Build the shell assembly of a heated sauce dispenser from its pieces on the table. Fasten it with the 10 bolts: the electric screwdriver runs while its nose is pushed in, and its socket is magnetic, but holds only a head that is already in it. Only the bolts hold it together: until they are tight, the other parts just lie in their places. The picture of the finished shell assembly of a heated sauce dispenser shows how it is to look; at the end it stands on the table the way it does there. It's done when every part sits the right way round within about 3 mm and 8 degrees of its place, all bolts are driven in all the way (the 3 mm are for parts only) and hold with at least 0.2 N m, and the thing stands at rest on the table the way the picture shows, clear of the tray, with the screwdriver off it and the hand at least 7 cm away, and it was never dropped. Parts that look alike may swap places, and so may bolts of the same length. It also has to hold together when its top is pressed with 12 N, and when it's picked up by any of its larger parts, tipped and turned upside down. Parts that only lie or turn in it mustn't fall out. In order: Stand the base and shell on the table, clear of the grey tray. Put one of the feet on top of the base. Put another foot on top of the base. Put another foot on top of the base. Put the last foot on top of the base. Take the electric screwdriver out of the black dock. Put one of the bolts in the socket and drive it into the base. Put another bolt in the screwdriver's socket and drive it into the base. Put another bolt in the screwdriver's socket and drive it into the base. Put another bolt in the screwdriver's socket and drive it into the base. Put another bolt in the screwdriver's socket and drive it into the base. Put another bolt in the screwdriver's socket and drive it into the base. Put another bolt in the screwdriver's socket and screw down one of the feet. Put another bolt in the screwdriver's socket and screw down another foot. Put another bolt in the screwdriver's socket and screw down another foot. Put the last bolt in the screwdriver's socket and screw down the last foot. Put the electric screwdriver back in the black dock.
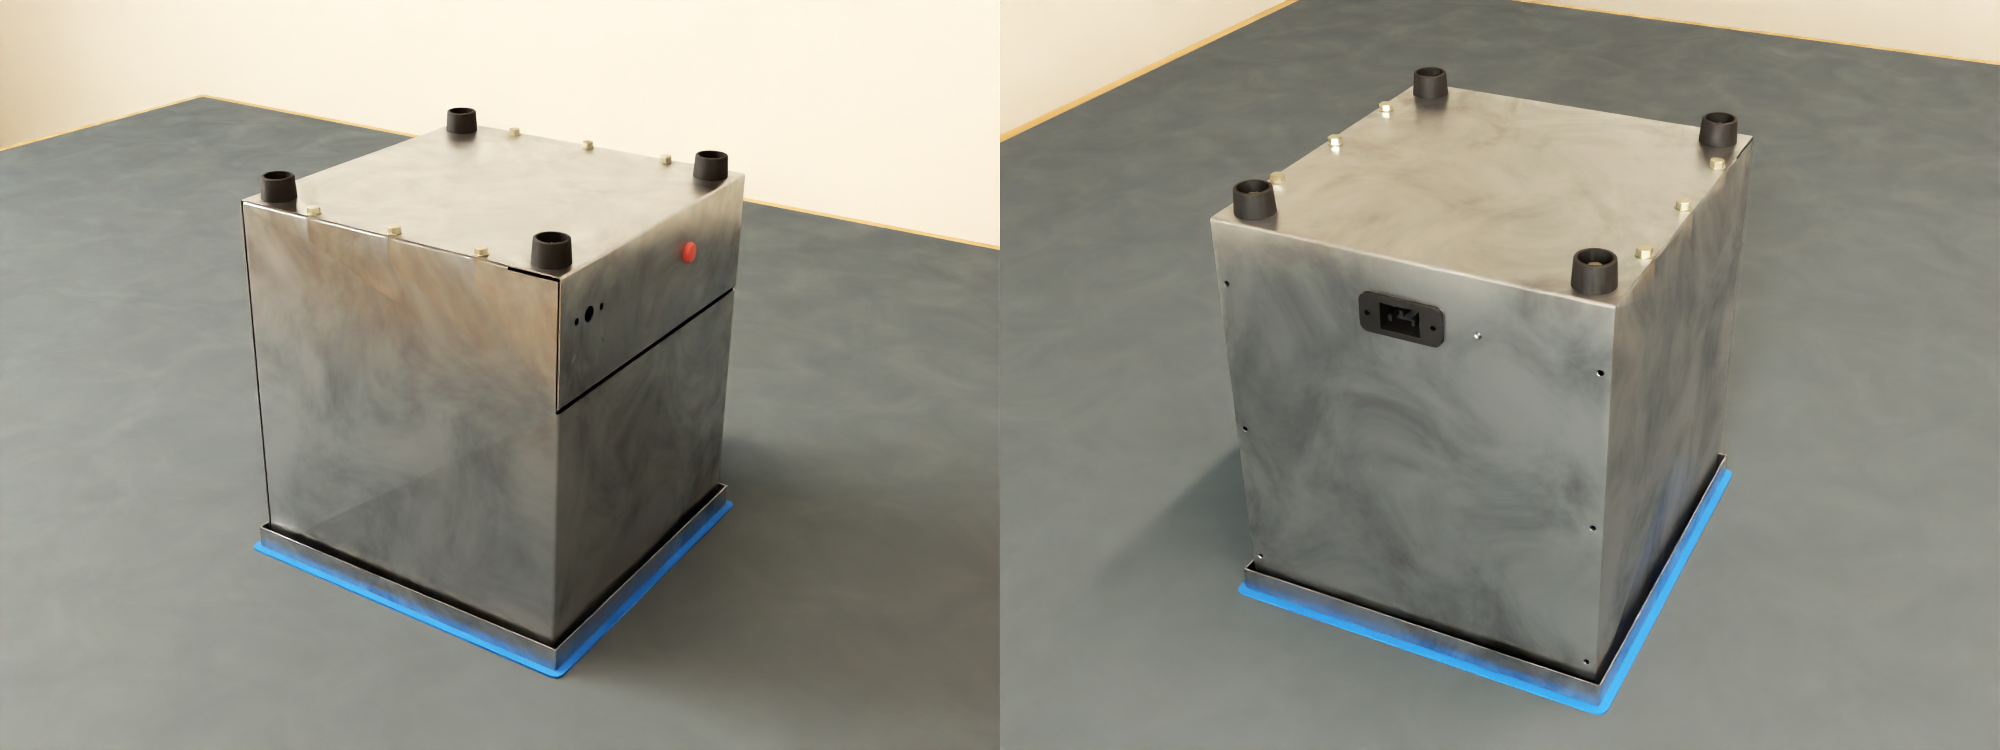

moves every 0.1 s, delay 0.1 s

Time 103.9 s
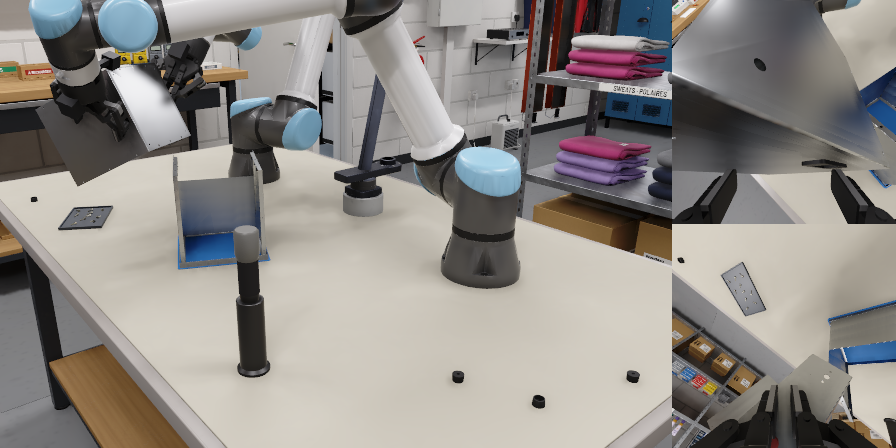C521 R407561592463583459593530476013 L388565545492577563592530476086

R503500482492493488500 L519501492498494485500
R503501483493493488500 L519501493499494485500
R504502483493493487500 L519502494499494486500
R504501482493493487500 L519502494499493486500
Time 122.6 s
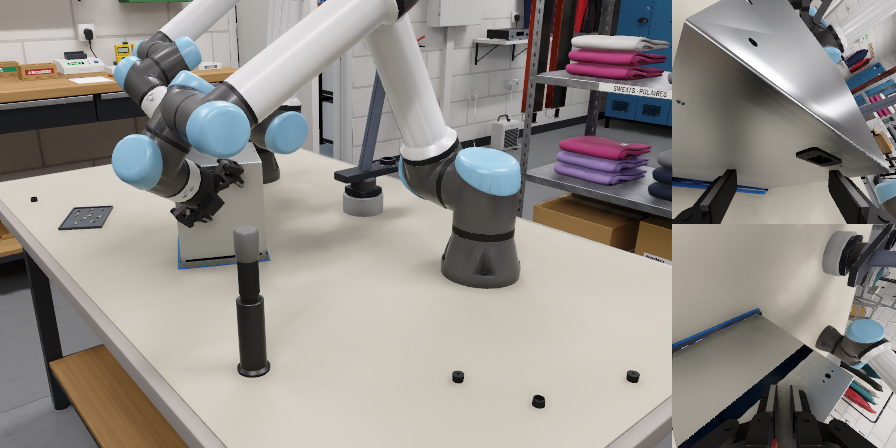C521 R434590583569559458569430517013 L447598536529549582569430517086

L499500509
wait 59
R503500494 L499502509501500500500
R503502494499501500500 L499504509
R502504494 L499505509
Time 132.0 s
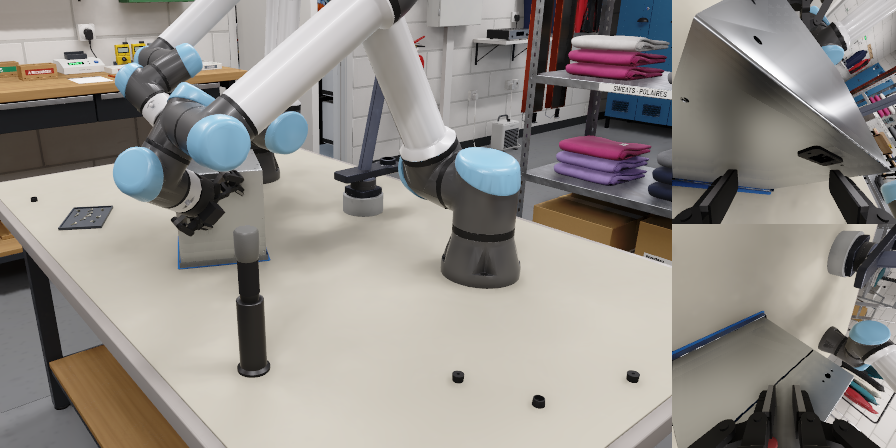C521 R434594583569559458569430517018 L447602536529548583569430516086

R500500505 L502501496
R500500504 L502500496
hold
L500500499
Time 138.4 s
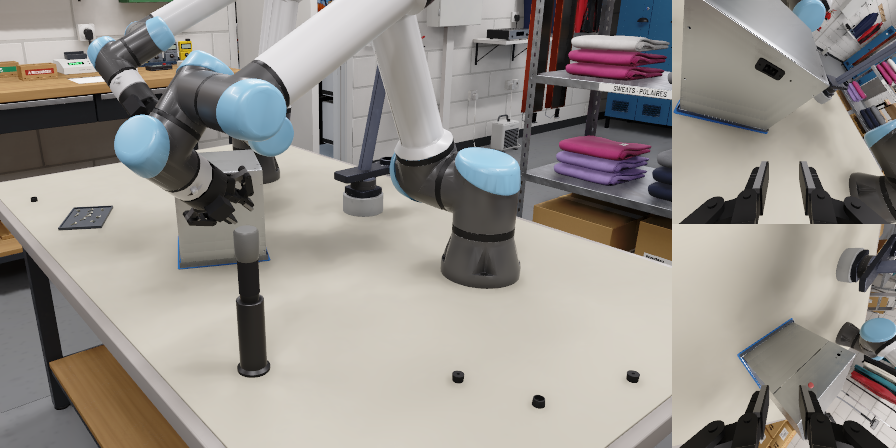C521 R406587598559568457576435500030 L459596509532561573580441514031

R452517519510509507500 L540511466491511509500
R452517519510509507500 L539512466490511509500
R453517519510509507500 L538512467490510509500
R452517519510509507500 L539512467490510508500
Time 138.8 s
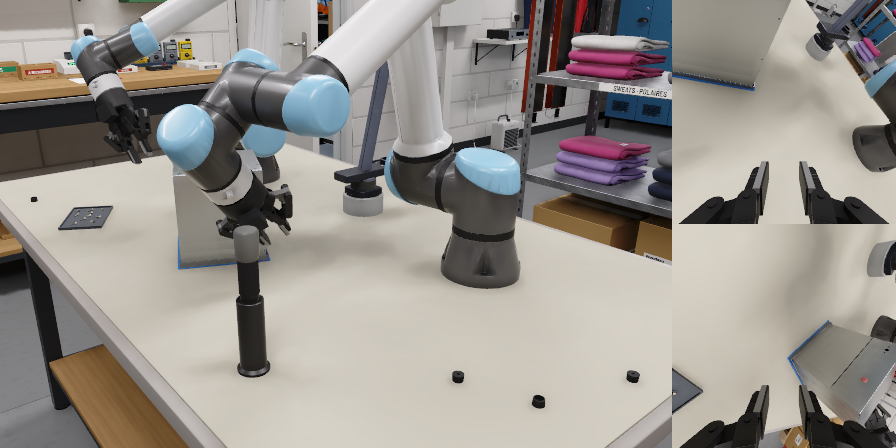C521 R385594607547579460580443481030 L476600494533574559589455508031

R452516519510510507500 L539512467490511508500
R451516519510510507500 L539511467490511509500
R451516518510509507500 L539512466490511509500
R452516518510509507500 L539512466490510509500
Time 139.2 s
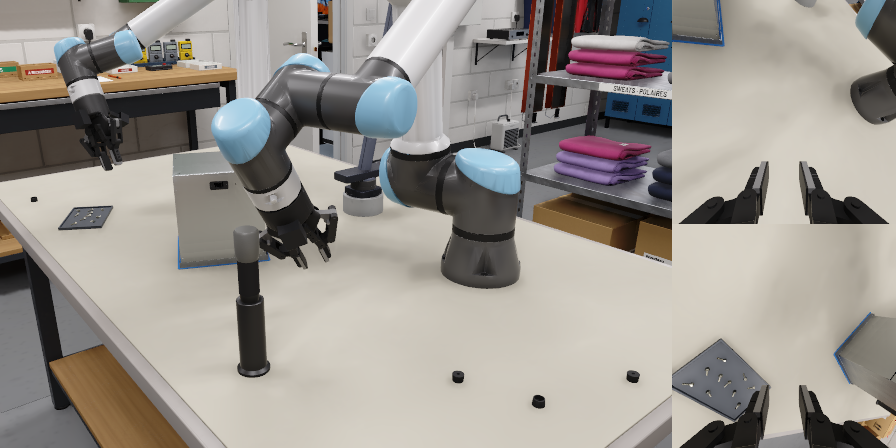C521 R364601615534588466580454462030 L493605480529585545595468499031

R452516518510510507500 L539512466490510509500
R452516519510510507500 L538512466490511508500
R453516519510509508500 L538512466490511508500
R452516519510509508500 L538512466490510509500
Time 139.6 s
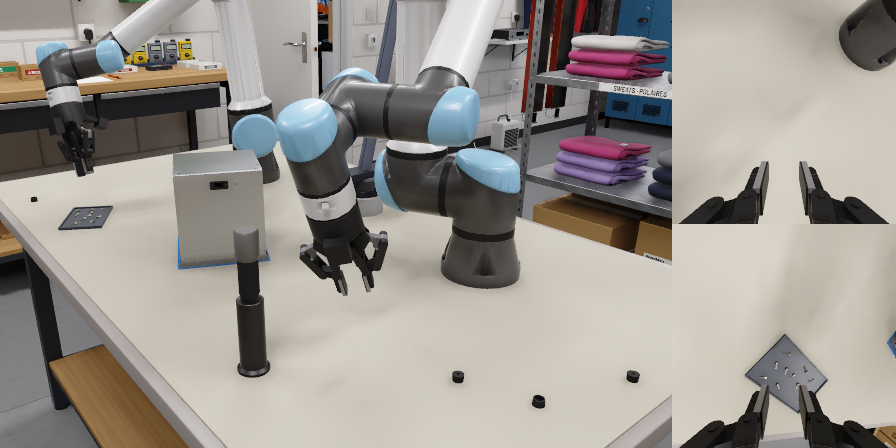C521 R343608623522594475577467446030 L510610465523593529597480488031

R452516519509510507500 L538512466490510509500
R452517519509510507500 L538512466490510508500
R452517519510509507500 L538511466490510508500
R452516518510509507500 L538511467490510508500
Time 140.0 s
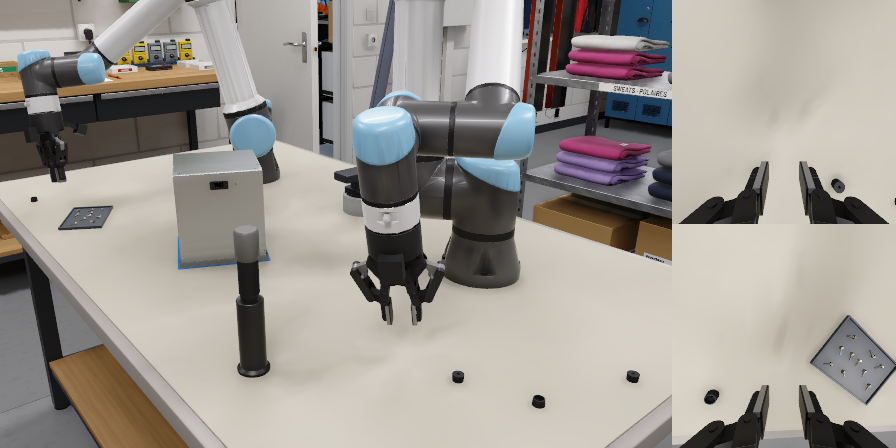C521 R323615632511598486571483432030 L526615450512598514597491477031

R456515517509509507500 L535510470491510507500
R462514515508508506500 L530509474492508506500
R473510510506505505500 L521507481494506505500
R483505506504503503500 L513505488496504503500
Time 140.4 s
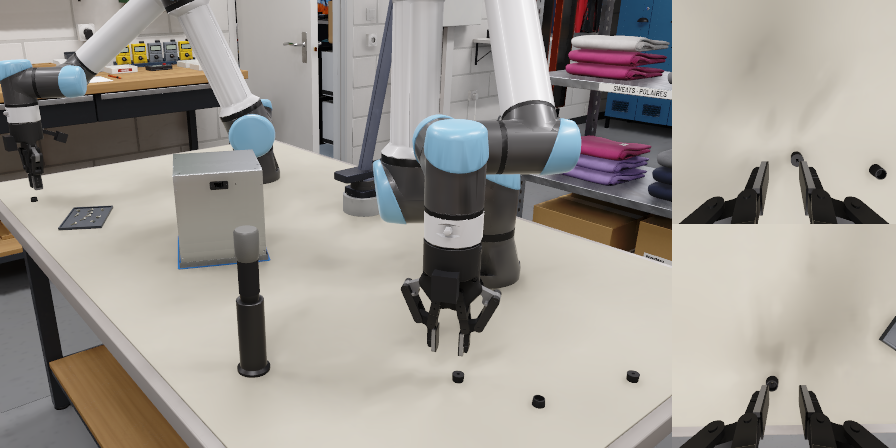C521 R305621639502600497563496423030 L541619438502600502594499465031

R492502503 L506502494
hold
hold
R500500499500500501500
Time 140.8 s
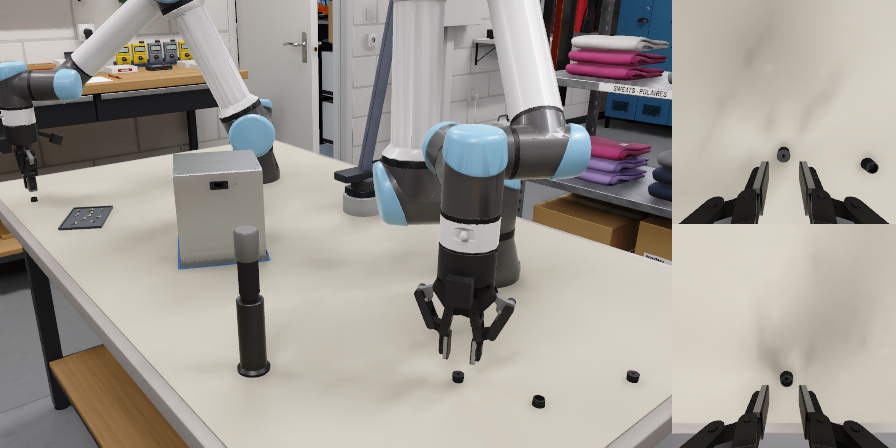C521 R302622640501600500562499421030 L543620436500600500593500463031

hold
hold
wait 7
R500502500
R501506500
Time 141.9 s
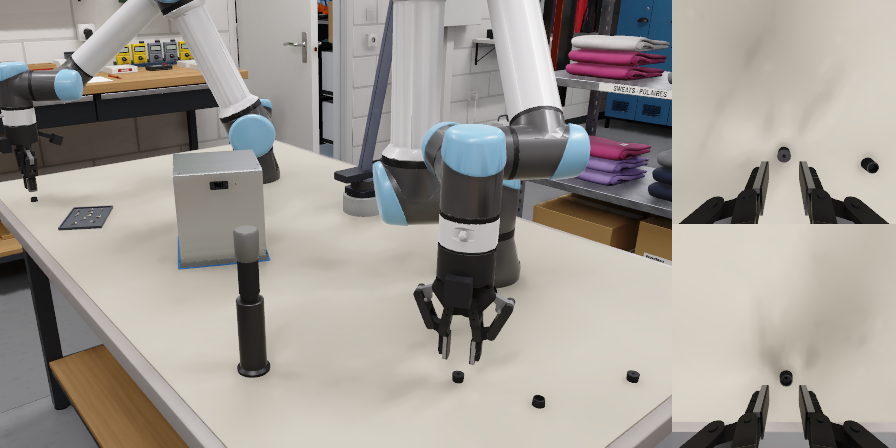C521 R302622640500600500562500421030 L543620436501600499593499463031

R502511500
R502513499
R501512499
R501510500
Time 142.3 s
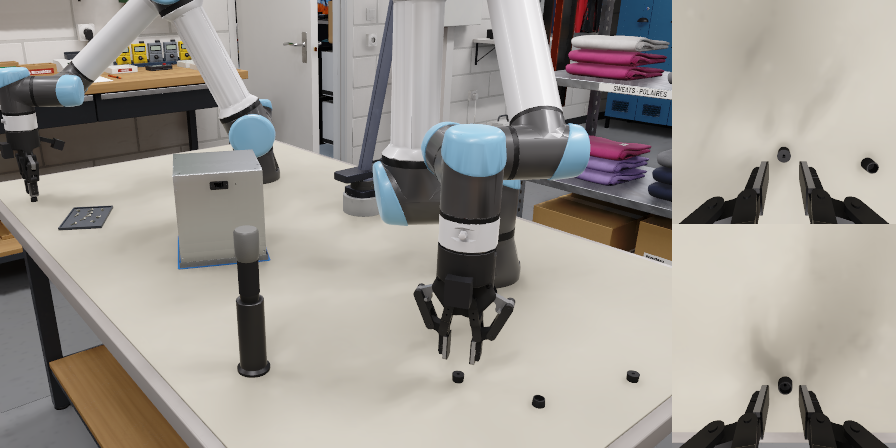C521 R303626639500600500562500421030 L543620436501600499593499463031

R500506500
hold
hold
R500499500500500500470
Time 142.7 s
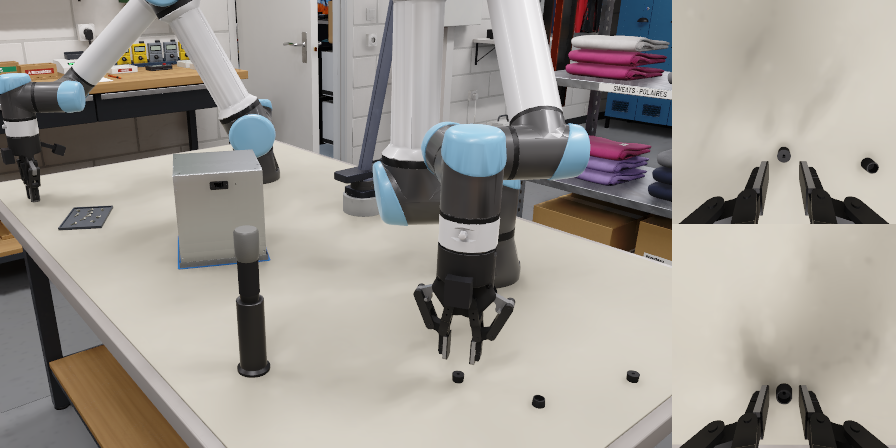C521 R303629639500600500562500421030 L543620436501600499593499463031

hold
hold
hold
hold
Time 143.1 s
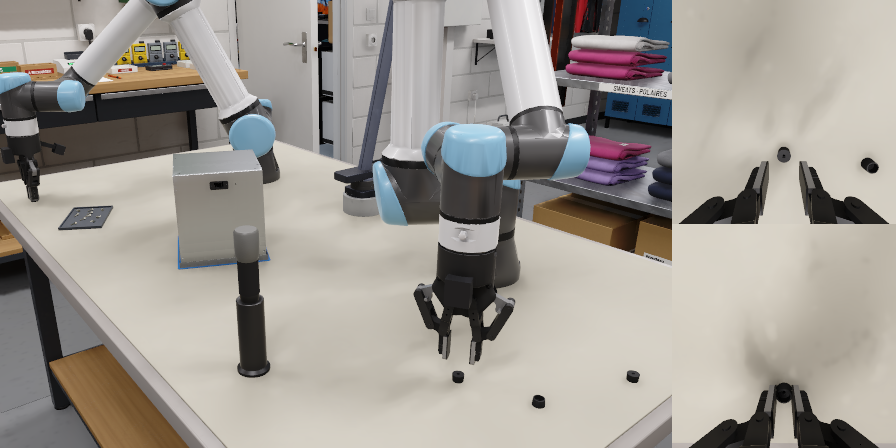C521 R303628639500600500562500421015 L543620436501600499593499463031

hold
R500499500
R500494500
R501485500
R504474498500499500500
R512468493500497500500
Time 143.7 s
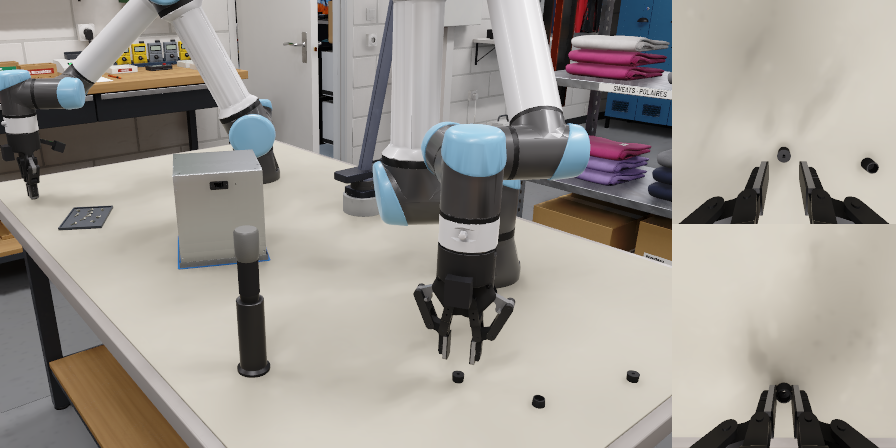C521 R303625639500600500562500421015 L543620436501600499593499463031

R525471484500493500500
R537478477500490500500
R542483476501489499500
R542485476500489499500
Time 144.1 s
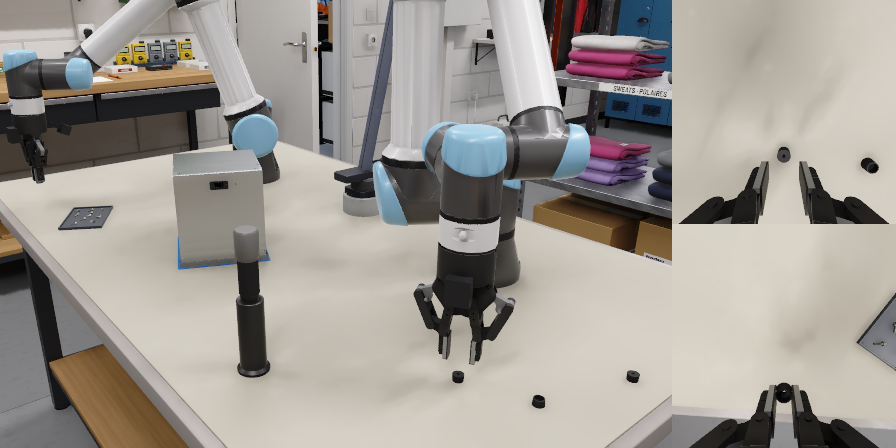C521 R313613633499600499569500428015 L543620436501600499593499463031

R543485476500489499500
R543485476500489499500
R542484475500489499500
R542484475500489499500
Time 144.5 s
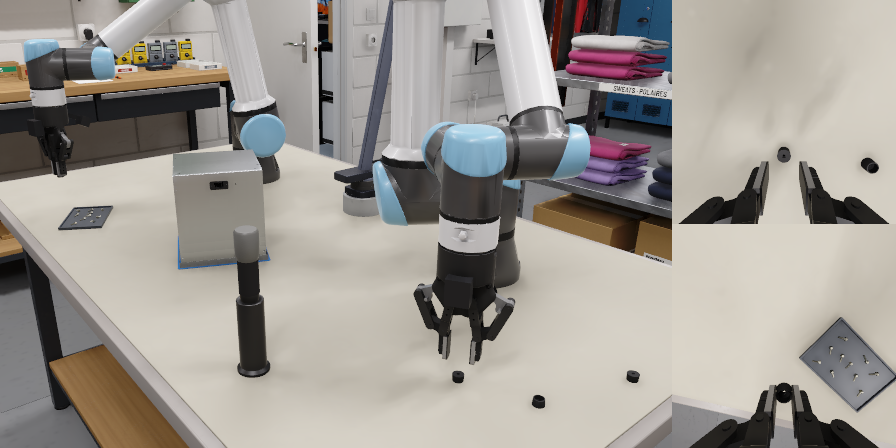C521 R332606623499600500580500440015 L543620436501600499593499463031

R543484475500489499500
R543485476499489499500
R543485476499489499500
R543485475500488499500
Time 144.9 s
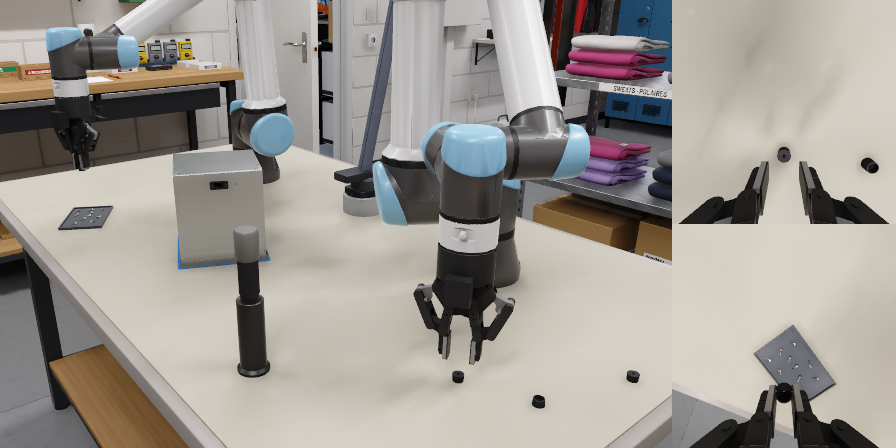C521 R351599612500600500589500455015 L543620436501600499593499463031

R542484474500488500500
R542484474500489499500
R542484474500489499500
R542485475499489499500
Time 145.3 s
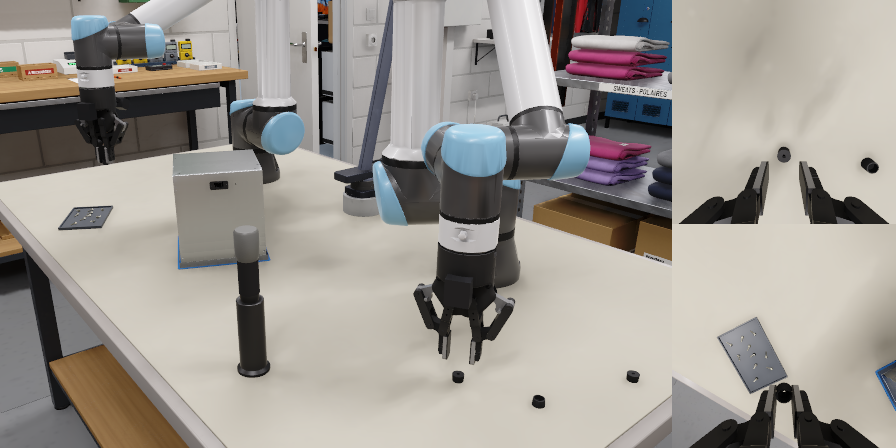C521 R370593601499600500596501471015 L543620436501600499593499463031

R542484475499489499500
R542484475500489499500
R542484474500489499500
R542485474500489499500
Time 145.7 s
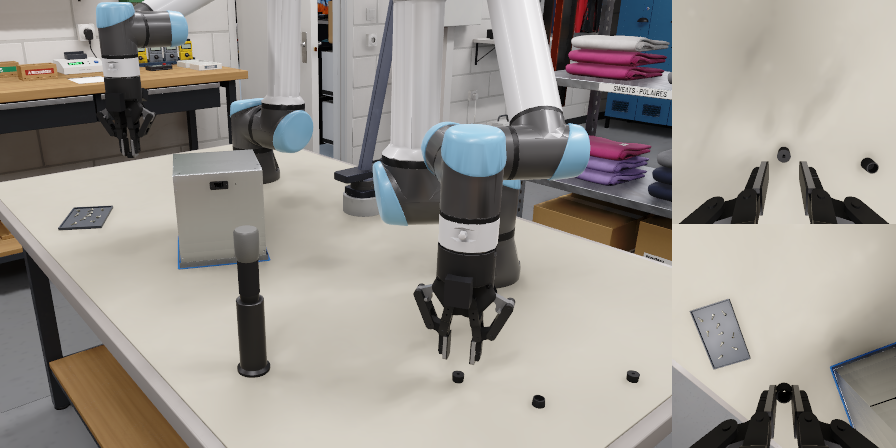C521 R388586590500600500599500487015 L543620436501600499593499463031

R542485474499488499500
R541486475499489499500
R537486478500490499500
R531489482500492499500
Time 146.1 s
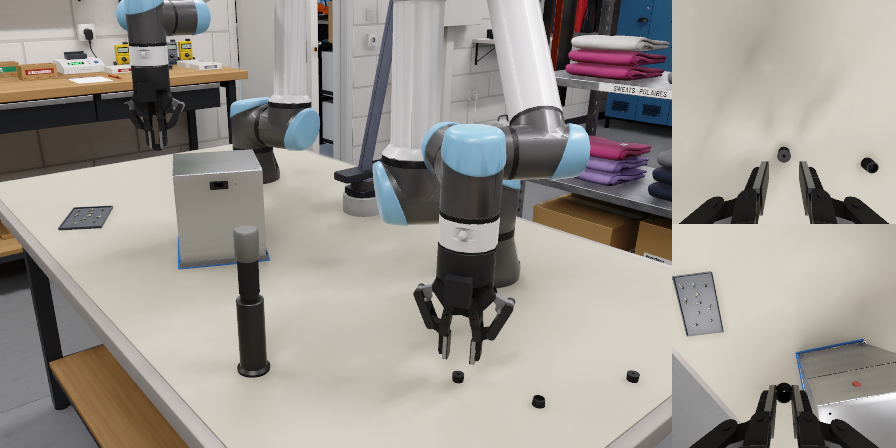C521 R407579579500600500600500504015 L543620436501600499593499463031

R522493487500494499500
R513496492
R505498496499499500500
hold
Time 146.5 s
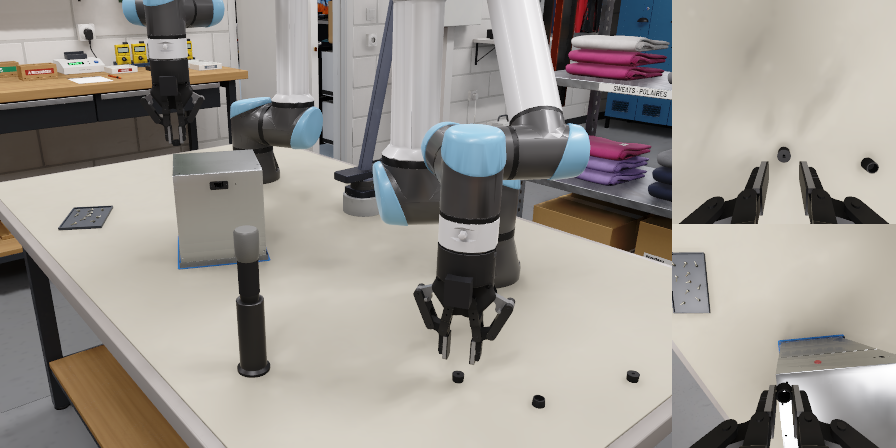C521 R417576573500600500599500514015 L543620436501600499593499463031

hold
hold
hold
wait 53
R500503500 L500503500
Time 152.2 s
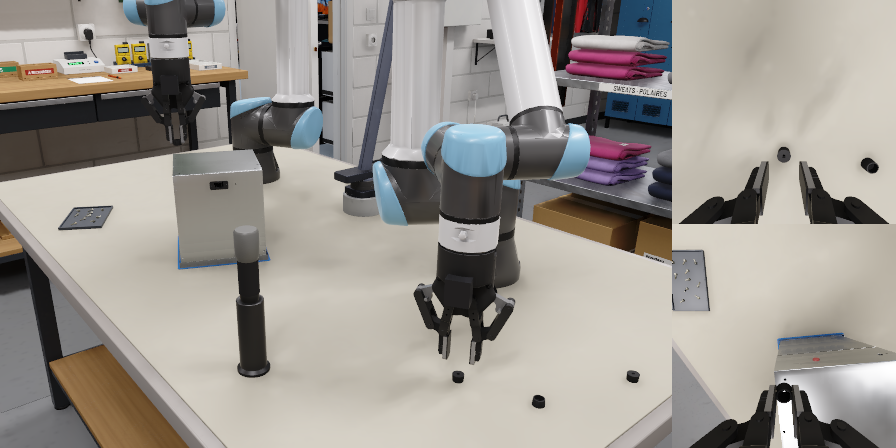C521 R417575573500600499599500514015 L543620436501600499593499463031

R501507500 L500507500
R501510500 L500512500
R500510501 L500514500
R500509501 L500513501
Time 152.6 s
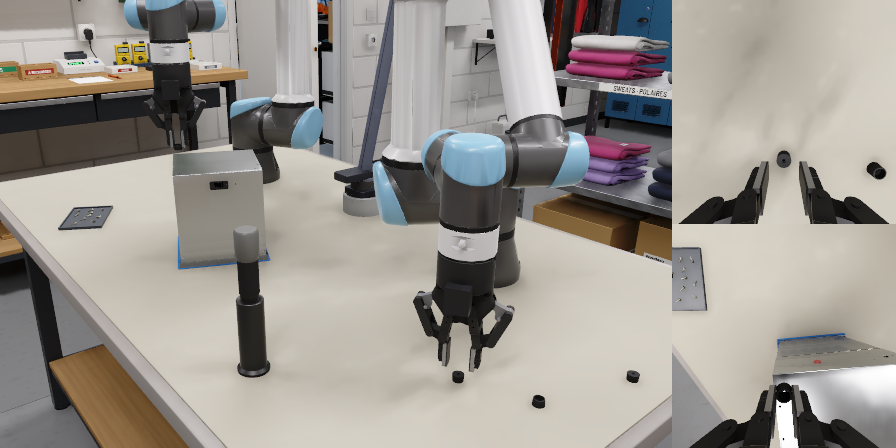C521 R417578573500600500599500514015 L543624436501600500593499463031

R500507500 L500509500
L500505500
R500502500500500500514 L500501501500500500469
R500500500500500500513
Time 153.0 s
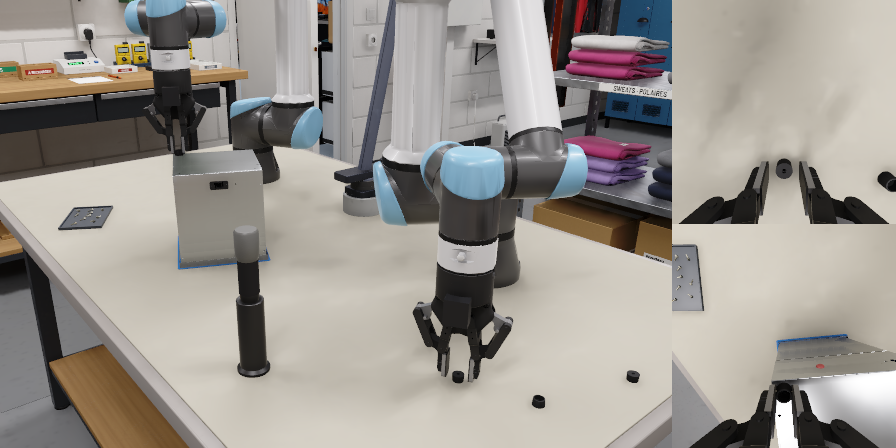C521 R417581573500600499599500514015 L543627436501600500593499463030

L500500500
hold
hold
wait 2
R500496500 L500496500
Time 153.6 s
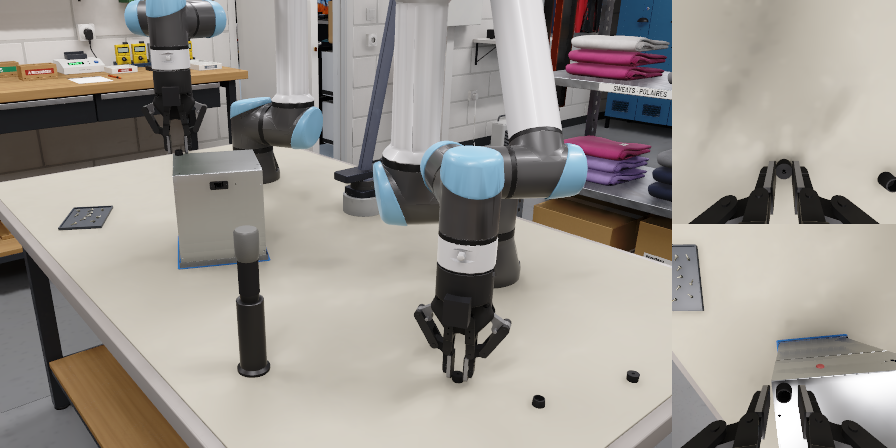C521 R417581573500600499599500514028 L543627436501600500593499463016

R500490499 L500489500
R502482498499503499500 L498479502502500501500
R505476496498507497500 L495469505504500502500
R509478492496514494500 L488466514511501505500
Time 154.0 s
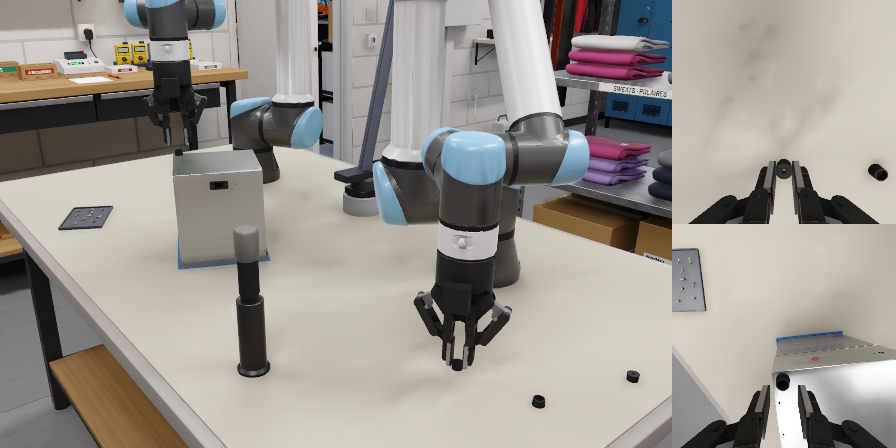C521 R418575572501600498599499511028 L542620436500600501593501463016

R512486488494520492500 L480468525519502508500
R514493487493523492500 L475472531524502510500
R515493487492524491500 L473473533526501511500
R515493487492524491500 L473475534527501511500
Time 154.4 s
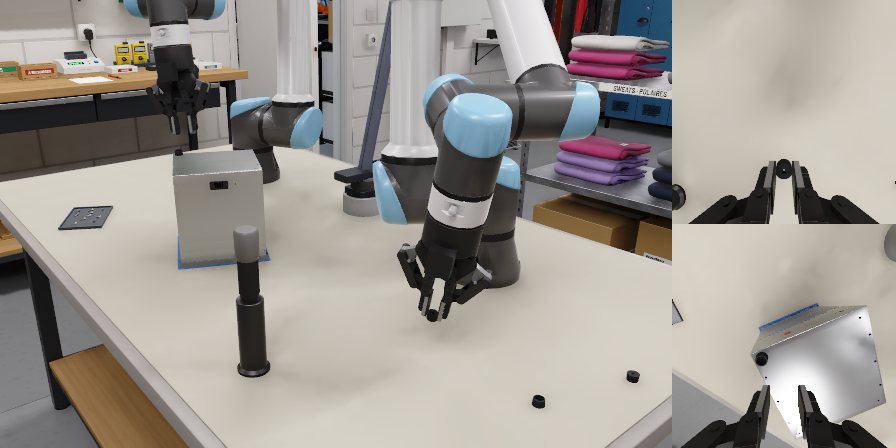C521 R424569567510599488597488481028 L533607447489596527591521464016

R515493486492524490500 L473474534527501510500
R515493486493524490500 L473474534527500509500
R515493486494524489500 L472474534528498509500
R515493485494524488500 L472473534528497508500
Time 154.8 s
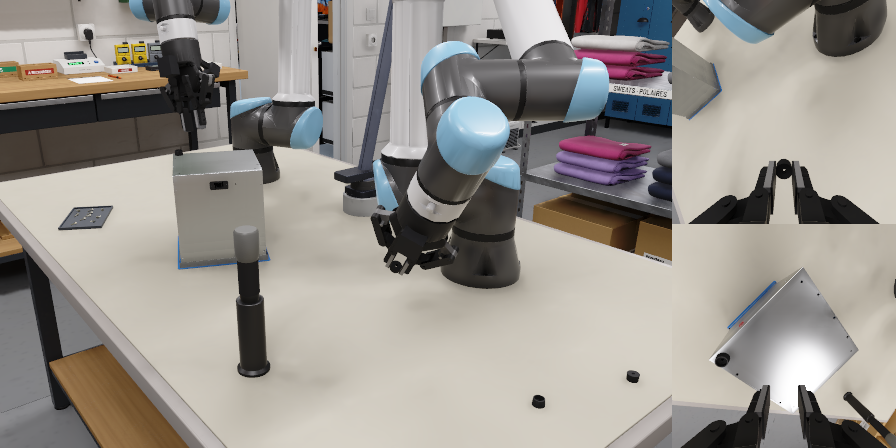C521 R430566561517595473582471450028 L522596462478577560586544475016

R516493485494523486500 L471472535529497507500
R516493486494522485500 L472472534528496505500
R515492486495522485500 L472472533529495503500
R515492486496521484500 L472471533528494502500
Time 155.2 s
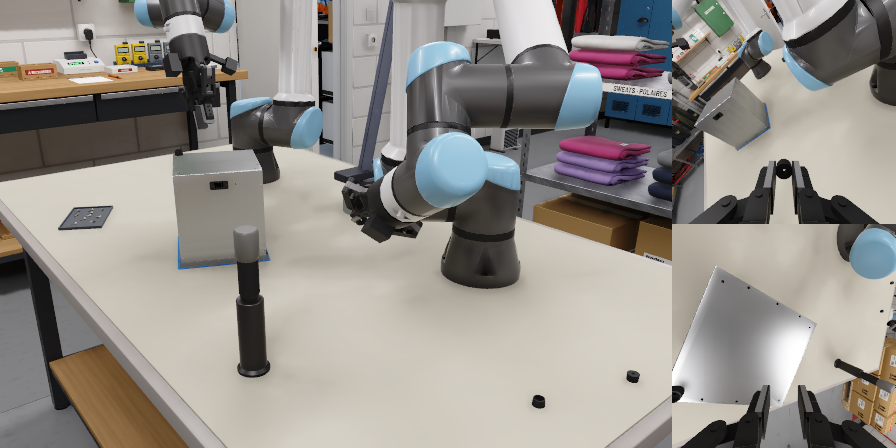C521 R437563555524588458552452429028 L510584477469546583583556500016

R516492485496520482500 L472471534528493501500
R516492486496519481500 L472472534527493499500
R516492486497519481500 L472472534527493497500
R516492485498518480500 L471472533527493495500
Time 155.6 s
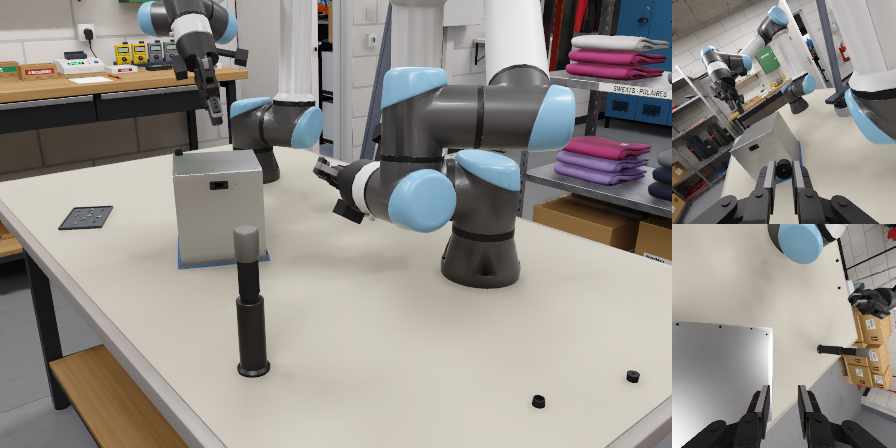C521 R445559548531578446514440421028 L497572492461512591582549529016

R516492485499517479500 L472473532526493494500
R516492485500516478500 L472473532525492493500
R517492485500515477500 L472473532525492491500
R517492485501514477500 L474476529523494491500
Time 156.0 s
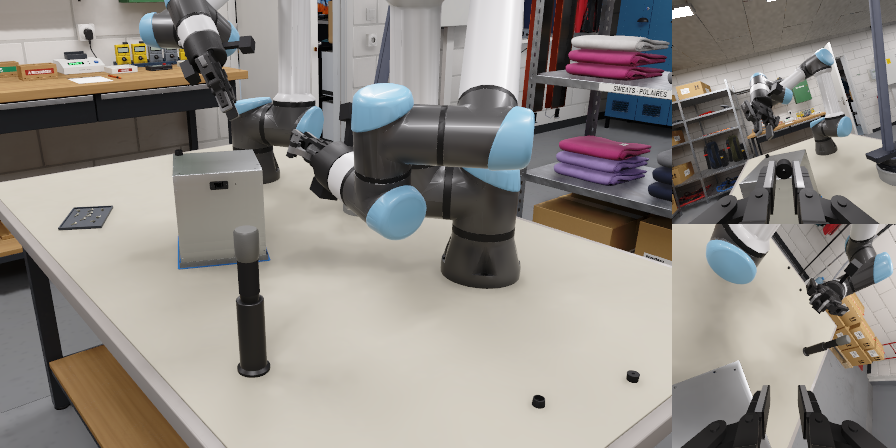C521 R452555542540567437475442423028 L485560507452483586582525551016

R517492485502513476500 L478480525520494492500
R517492484502511476500 L484485517514495494500
R517492484503510475500 L490491511509497496500
R517492484504509474500 L495496505505499498500
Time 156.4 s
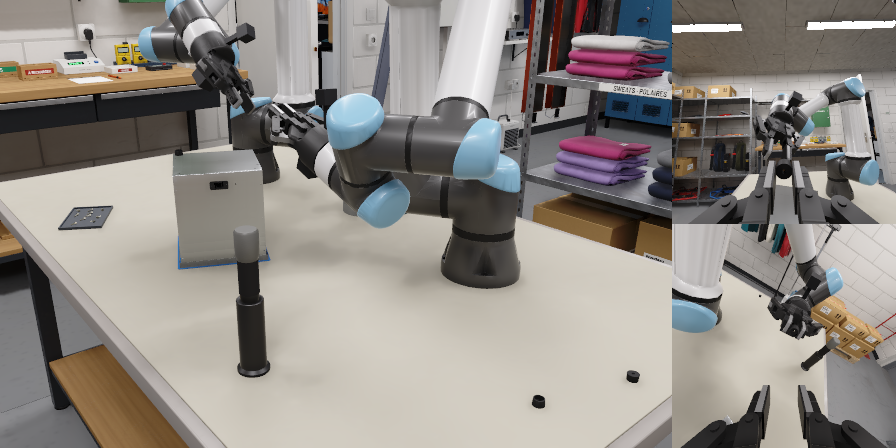C521 R460551535549554431443460428028 L476552516443468576580503560016

R517492485504509474500
R515492486503508477500 L500500500
R513493488502507480500
R510495491502505485500
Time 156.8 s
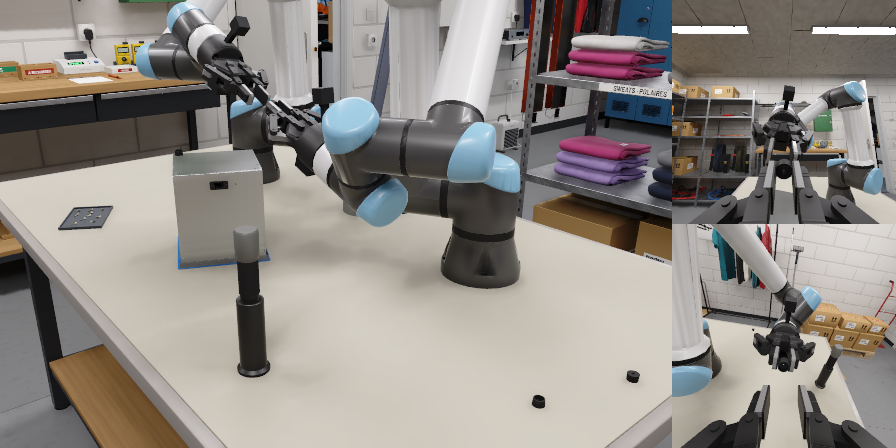C521 R466547529556540427425488435028 L476551517443467575579500561016

R506498494501503490500
R502499497500501495500
hold
hold
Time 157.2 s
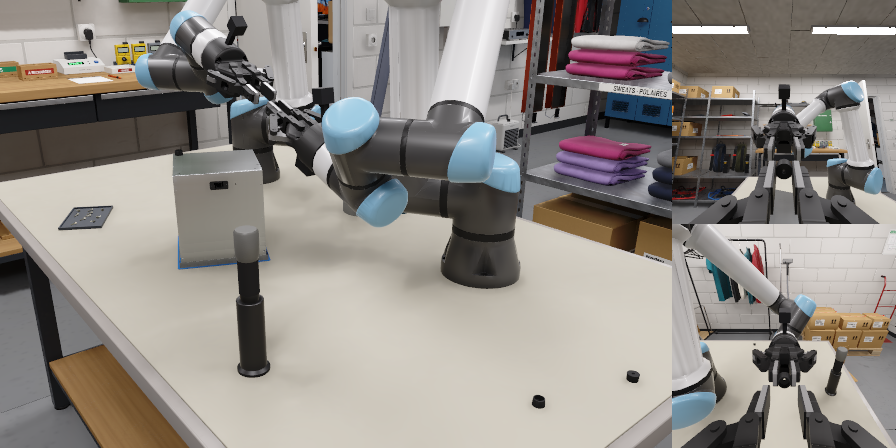C521 R469546527558534426421499438028 L476551517443467575579500561016

hold
R500500500
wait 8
R501500499
R502502497
R504503494
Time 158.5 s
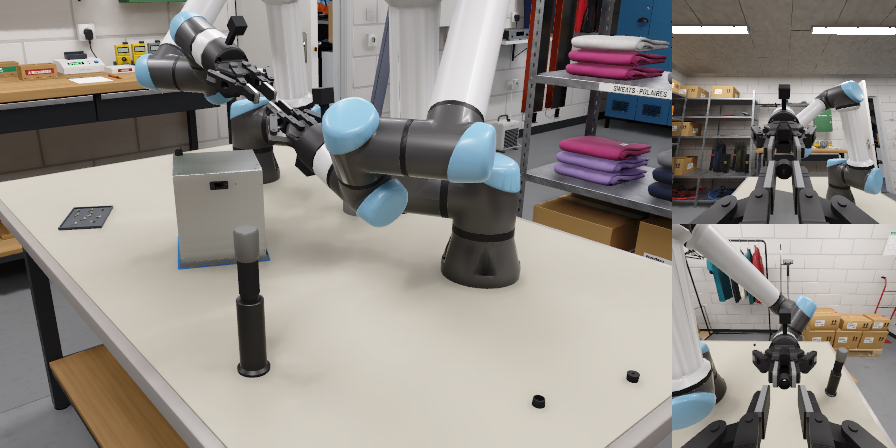C521 R469546526558534426421499438028 L476551517443467575579500561016

R506504492
R507504492
R506503493
R503503495
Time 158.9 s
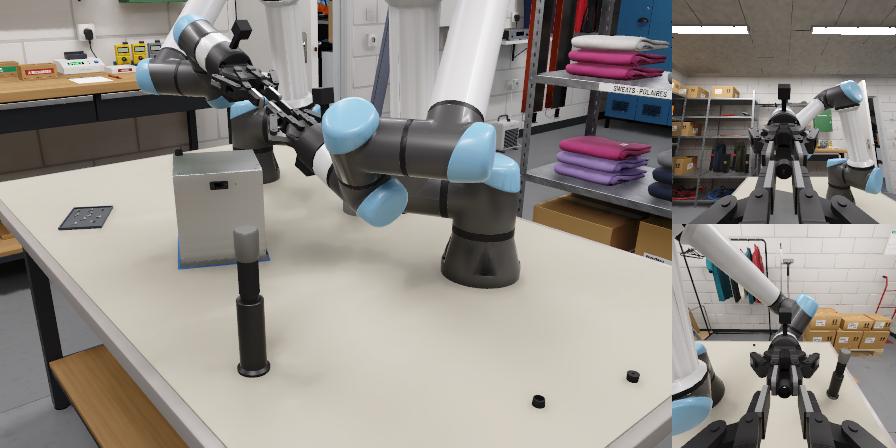C521 R472548523558534426422499438028 L476551517443467575579500561016

R502501497
R501500499
hold
R500500500500500499472
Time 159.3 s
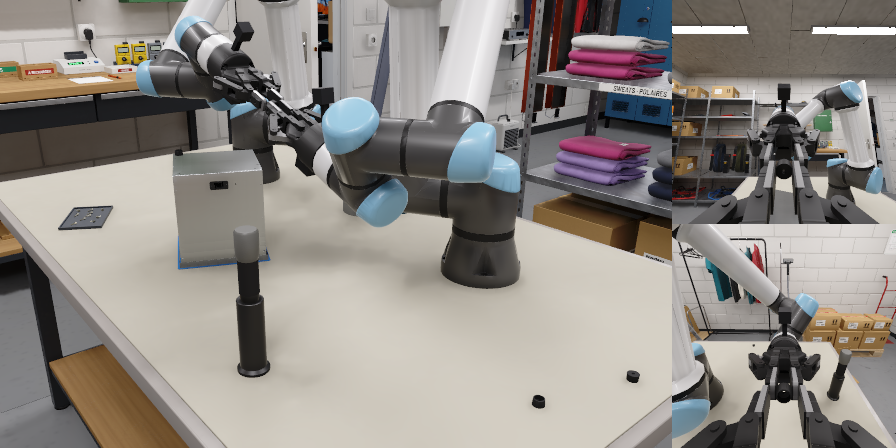C521 R472549522558534426421499438028 L476551517443467575579500561016

hold
hold
hold
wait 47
L500500500500500500515
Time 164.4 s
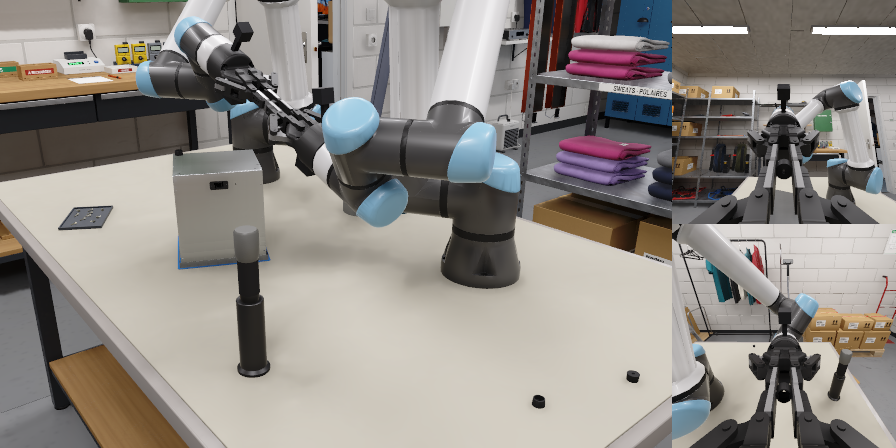C521 R472549522558533426422500438015 L476551517443466575579500561016

hold
hold
hold
hold
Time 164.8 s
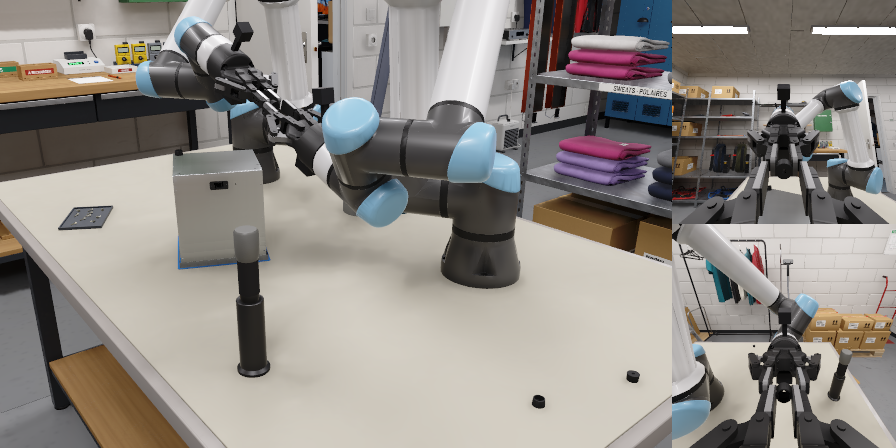C521 R472548522558533426422500438015 L476551517443466575579500561031

hold
L501501498
L504502495
R498499502 L509505489
R496497506 L516509481498500500500
R492497513502501502500 L524514476495501498500
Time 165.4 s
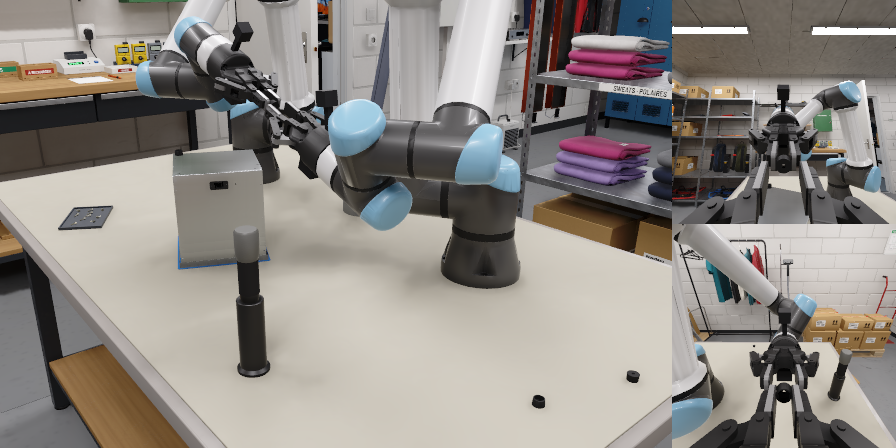C521 R472548522558533426422500438015 L478552514442466575579500561031

R487500522506502504500 L532517475490502495500
R486505530511503506500 L537520476486503494500
R488513535518505509500 L539521477483504493500
R489520537522506512500 L539521478482504493500
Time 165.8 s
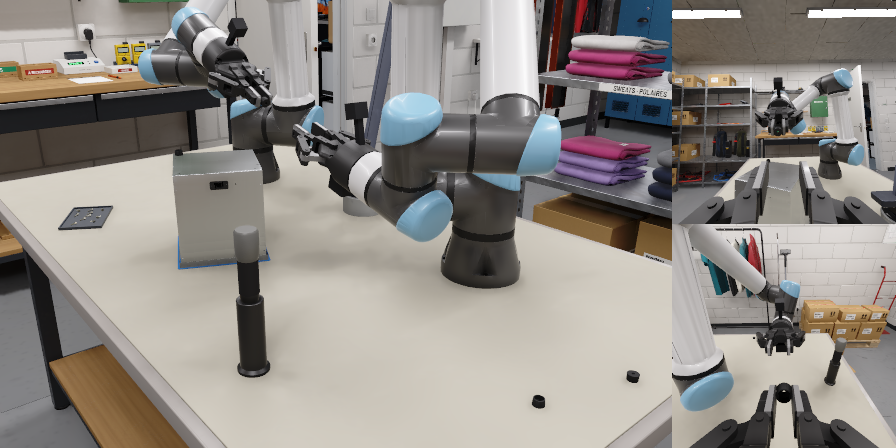C521 R467548531555541427420501440015 L491560504442480579580503559031

R489521539524507514500 L541522477482504492500
R490521539525507514500 L540522477483505492500
R490521539525506514500 L539522478482505493500
R490521540524506513500 L539522477482505493500
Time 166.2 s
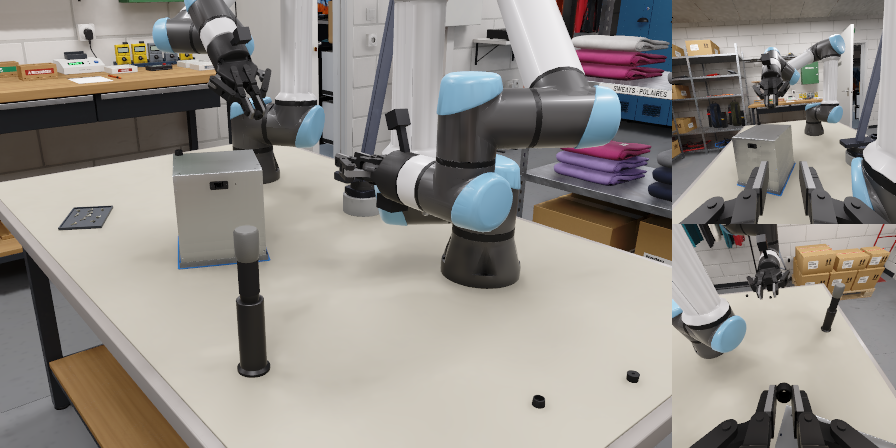C521 R462558547539571441414505449015 L509569494446506584584508554031

R489520539524507513500 L539522477483504492500
R489519539524506513500 L540522477482504492500
R489519539524506513500 L540521477482505492500
R490517536523506513500 L539521476482505492500
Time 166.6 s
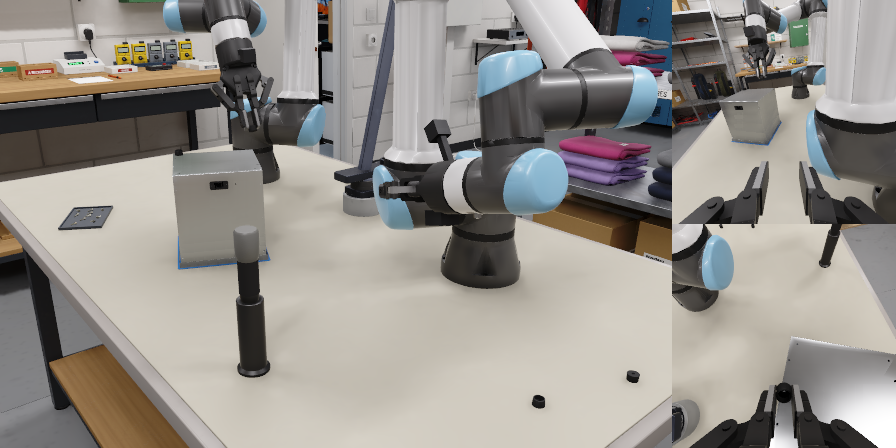C521 R458567564520592466409505460015 L526579484452533581587512547031

R490516532520505512500 L539522475482504492500
R492512525516504509500 L540522475483504492500
R495508517511503506500 L540522475483504492500
R498504509507502503500 L539522476482504492500
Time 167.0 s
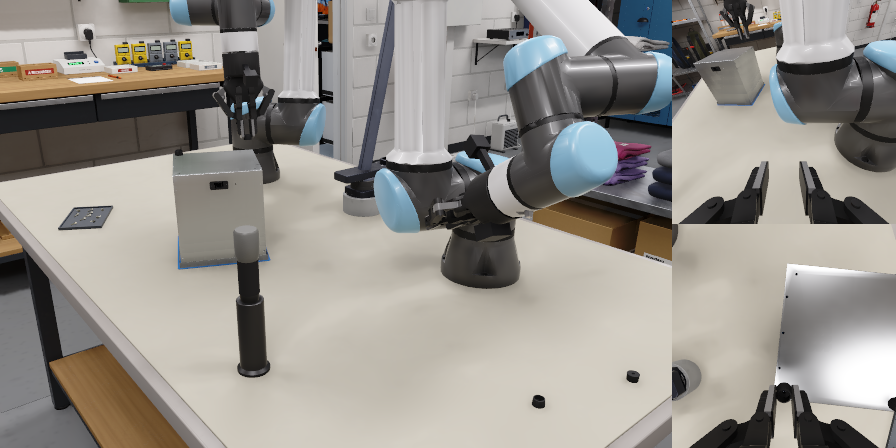C521 R453574578503600493405500468015 L543588473460557572591514539031

L539521476482505492500
R500500500 L540521476482504492500
L540521476482504491500
L540521476482504491500
